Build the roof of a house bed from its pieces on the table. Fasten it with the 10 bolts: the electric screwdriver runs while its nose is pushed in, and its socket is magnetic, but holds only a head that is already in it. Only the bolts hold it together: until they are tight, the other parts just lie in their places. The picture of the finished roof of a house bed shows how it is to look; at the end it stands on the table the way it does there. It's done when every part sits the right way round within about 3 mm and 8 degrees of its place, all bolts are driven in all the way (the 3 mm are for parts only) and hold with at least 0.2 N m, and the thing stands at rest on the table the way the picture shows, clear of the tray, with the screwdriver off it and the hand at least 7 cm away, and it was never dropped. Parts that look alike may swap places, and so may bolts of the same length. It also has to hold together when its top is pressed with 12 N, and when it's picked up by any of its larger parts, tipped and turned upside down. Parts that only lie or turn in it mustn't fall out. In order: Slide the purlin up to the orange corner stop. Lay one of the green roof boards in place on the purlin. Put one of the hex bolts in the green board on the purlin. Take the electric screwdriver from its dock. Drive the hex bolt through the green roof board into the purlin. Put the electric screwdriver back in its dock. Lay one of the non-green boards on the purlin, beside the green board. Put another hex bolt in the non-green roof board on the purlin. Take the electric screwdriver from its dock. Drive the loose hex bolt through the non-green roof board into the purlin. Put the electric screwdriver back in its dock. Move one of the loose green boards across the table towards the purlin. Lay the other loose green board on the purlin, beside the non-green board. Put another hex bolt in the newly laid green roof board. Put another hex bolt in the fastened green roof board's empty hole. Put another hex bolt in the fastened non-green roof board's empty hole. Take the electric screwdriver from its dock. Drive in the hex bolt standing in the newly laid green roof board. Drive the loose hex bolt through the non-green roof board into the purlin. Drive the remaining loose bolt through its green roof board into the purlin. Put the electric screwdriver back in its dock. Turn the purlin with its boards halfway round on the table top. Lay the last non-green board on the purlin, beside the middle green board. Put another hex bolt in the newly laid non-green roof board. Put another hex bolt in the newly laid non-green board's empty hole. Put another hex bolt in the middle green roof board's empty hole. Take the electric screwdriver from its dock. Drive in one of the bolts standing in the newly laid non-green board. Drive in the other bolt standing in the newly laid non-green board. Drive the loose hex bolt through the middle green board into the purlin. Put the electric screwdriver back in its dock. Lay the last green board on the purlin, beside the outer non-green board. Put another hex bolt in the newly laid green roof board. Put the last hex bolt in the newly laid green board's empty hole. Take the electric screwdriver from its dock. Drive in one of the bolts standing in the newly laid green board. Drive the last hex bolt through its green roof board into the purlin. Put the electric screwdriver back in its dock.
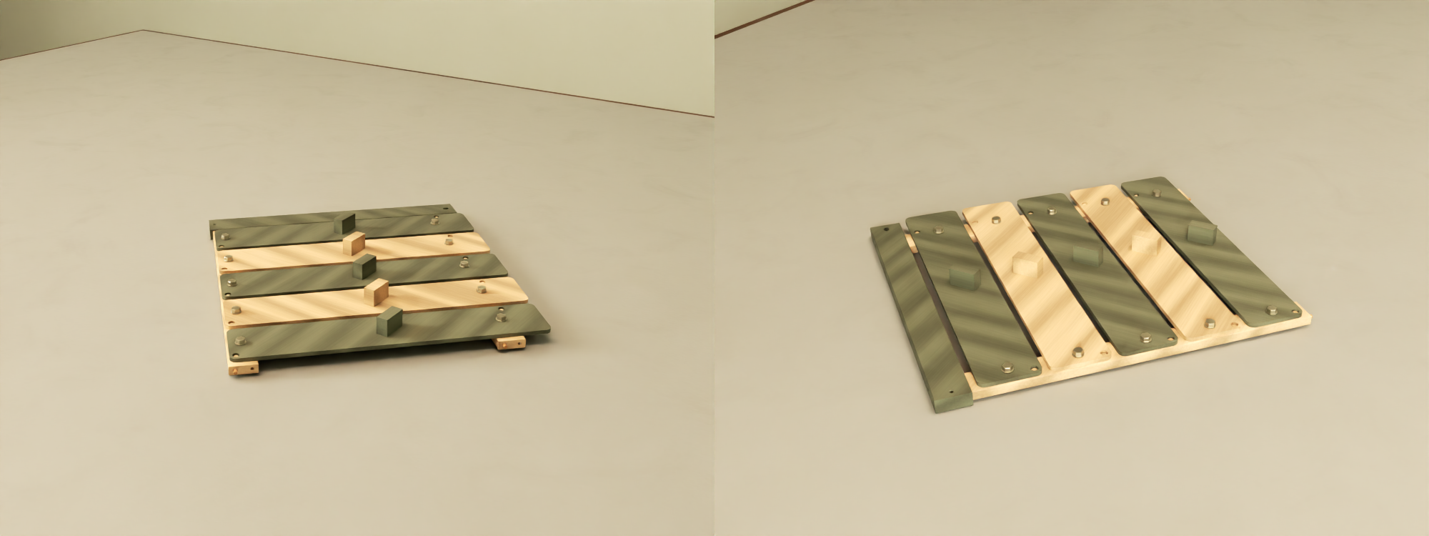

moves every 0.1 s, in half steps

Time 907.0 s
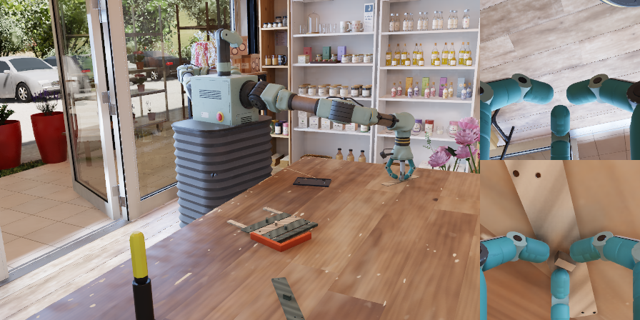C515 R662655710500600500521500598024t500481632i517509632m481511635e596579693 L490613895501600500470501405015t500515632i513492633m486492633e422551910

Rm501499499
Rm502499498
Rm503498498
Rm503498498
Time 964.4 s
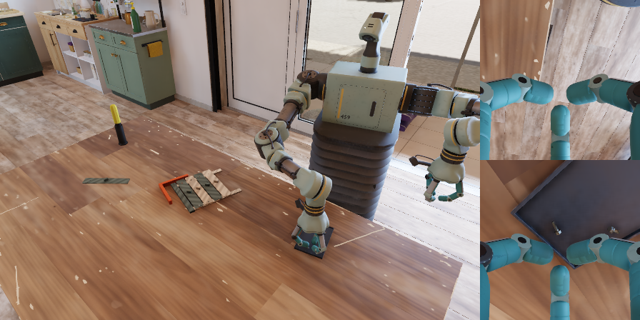C534 R555706425503600492599496486015t500484632i513508632m486508632e524648495 L651668440499600499497501600015t500515632i513492633m486492633e720607449

R495512503
hold
hold
hold
hold
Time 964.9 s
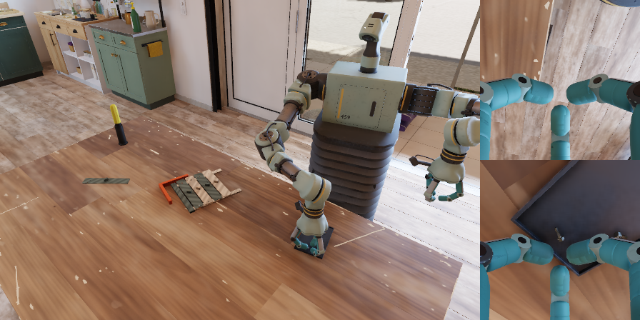C534 R555708425502600492599496485015t500484632i513508632m486508632e525649495 L651668440499600499497501600015t500515632i513492633m486492633e720607449

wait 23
R499498504
R499502508501498498500
R498504514
R495504515501496498500
R495504515498496499500
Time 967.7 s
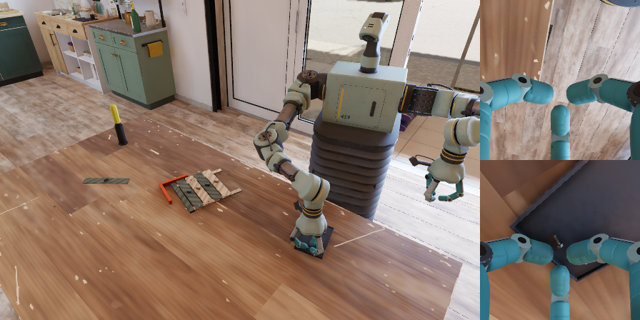C534 R554708427503600492599496486015t500484632i513508632m486508632e523650496 L651668440499600499497501600015t500515632i513492633m486492633e720607449

R496506511498496499500
R497506510
R498506506
R498506506
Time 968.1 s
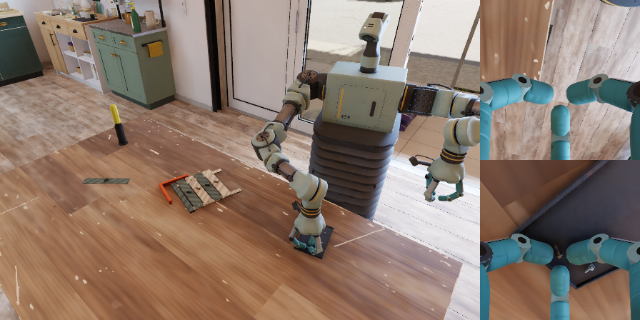C534 R554710428504600492599495488015t500484632i513508632m486508632e522651497 L651668440499600499497501600015t500515632i513492633m486492633e720607449

R499504504
R499502502
hold
R501498503t500500501
Rt500502501i499499501m502499501
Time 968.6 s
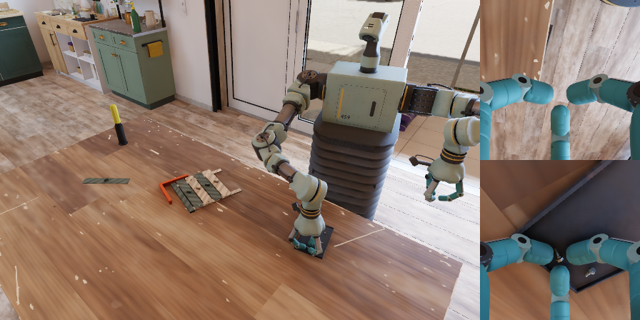C534 R554711428504600492599495488015t500485632i513508632m486508632e522652497 L651668440499600499497501600015t500515632i513492633m486492633e720607449

Rt500504501i496498501m504498501
Rt500505500m504498500
R499496502t500505500i496497500m505497499
R499492502t500505500i496497500m505497500
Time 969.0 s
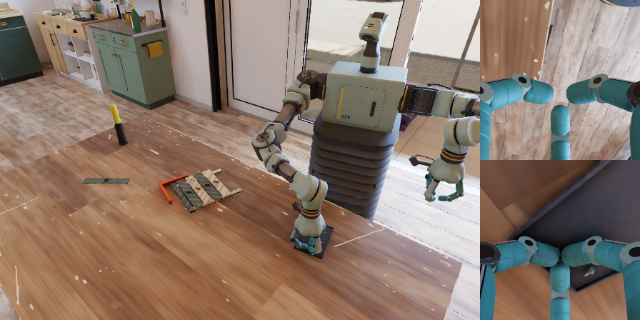C534 R554711428504600492599495488004t500490633i509505633m491505633e522652497 L651668440499600499497501600015t500515632i513492633m486492633e720607449

R497486501t500504500i496497500
R497480503i495498500m502499500
R499474504t500501499i498499498m502499498
R501470504t500501498
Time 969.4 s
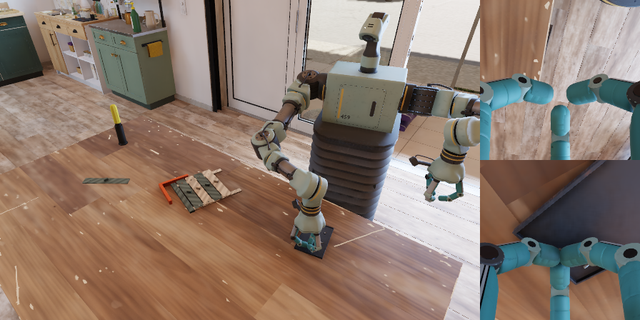C534 R554707428504600492599495488001t500492633i507504634m492504633e521650497 L651668440499600499497501600015t500515632i513492633m486492633e720607449

R501476504
hold
Rm501499499
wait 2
R499498502
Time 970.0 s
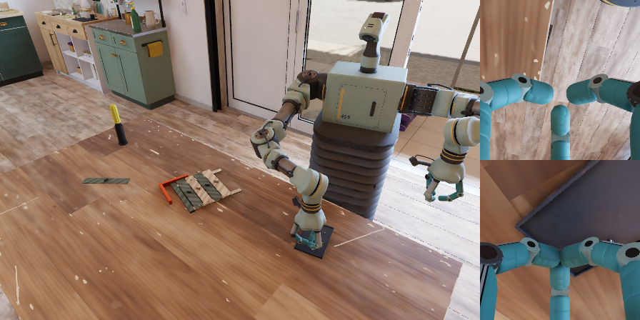C534 R554705428504600492599495488001t500492633i507504633m492504633e521648497 L651668440499600499497501600015t500515632i513492633m486492633e720607449

hold
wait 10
R499494504i499498498
R499490504
R496482505
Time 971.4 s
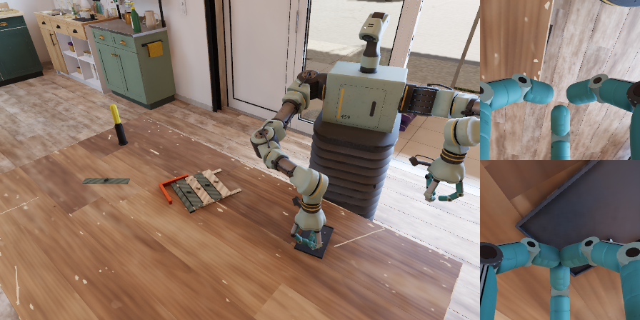C534 R554705428504600492599495488001t500492633i508504632m493504633e521648497 L651668440499600499497501600015t500515632i513492633m486492633e720607449

R491472510
R479468520502498501500
R462470534
R443478551502496501500
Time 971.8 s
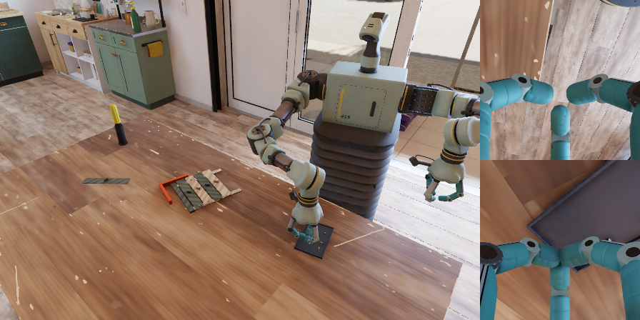C534 R550700431503600492599496489001t500492632i508504632m493504633e517645499 L651668440499600499497500600015t500515632i513492633m486492633e720607449

R425490568i498499499
R416498578502496501500
R412502581502496501500
R413500579504496501500
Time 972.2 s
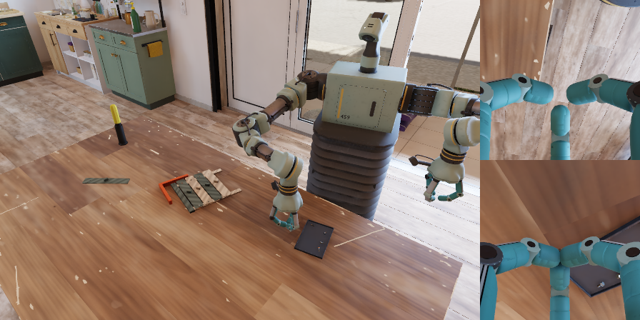C534 R535699445503600493600496491001t500492632i508504632m493504633e503644512 L650668440499600499497501600015t500515632i513492633m486492633e720607449

R413502579504496501500
R413502579504496501500
R411502578502496501500
R411500578502496501500
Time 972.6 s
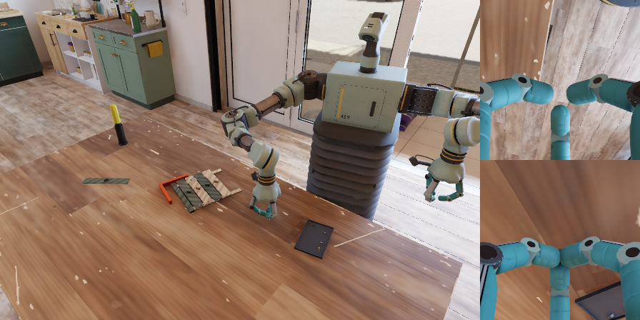C534 R519700459502600495600497493001t500492632i508504632m493504633e492643528 L651668440499600499497501600015t500515632i513492633m486492633e720607449

R412500581502496501500
R412500581504496501500
R413498579504496501500
R411498578504496501500
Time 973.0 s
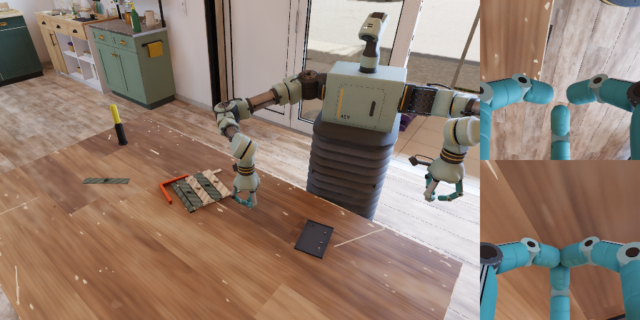C534 R502700474502600497600498496001t500492632i508504632m493504633e484641544 L650668440499600499497501600015t500515632i513492633m486492633e720607449

R411500580502496501500
R408500581501496503500
R408498581501496503500
R408498581i498499498
